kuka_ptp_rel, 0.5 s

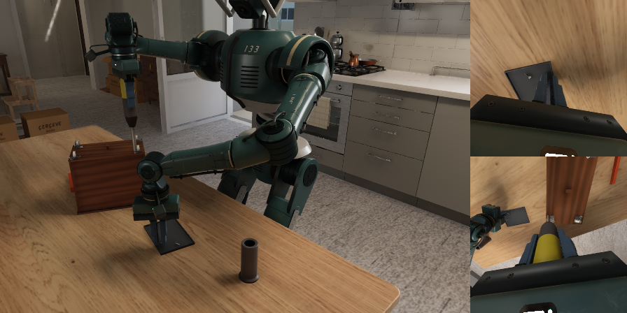R joints 99 34 -81 101 -79 102 79, 437 -117 340, 0 1 -100, -18 -98 -1, 37. L joints 65 25 -87 74 -110 77 -76, 507 125 29, -1 0 -100, 79 -61 0, 8. Torso joints 419. Base. Camera 881 823 577, -62 -68 -38, -74 67 1

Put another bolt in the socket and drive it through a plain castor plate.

R: PTP_REL {A1 -0.05, A2 0.13, A3 -0.08, A4 0.41, A5 -0.37, A6 -0.26, A7 0.66}
R: GRIP(0.9)
L: GRIP(9.3)
